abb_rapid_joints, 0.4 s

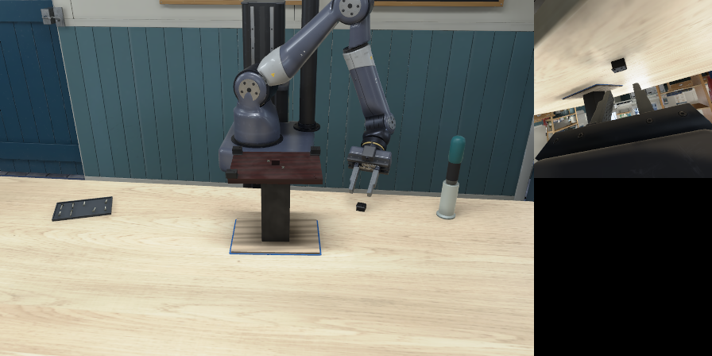R joints -77 54 104 -72 62 -26, 321 312 57, 80 -25 -54, 29 96 -1, 38. Torso joints 466. Base. Camera 1507 201 649, -90 -10 -43, -11 99 -1
MoveAbsJ [-77.1,53.6,104.3,-71.7,61.6,-25.8], vmax, fine, tool0;
g_MoveTo 37.7;
Set_torso [466.3];
Set_base [0.0,0.0,0.0];

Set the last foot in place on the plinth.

MoveAbsJ [-77.6,56.0,104.4,-74.9,60.2,-23.0], vmax, fine, tool0;
Set_base [0.0,0.1,0.0];
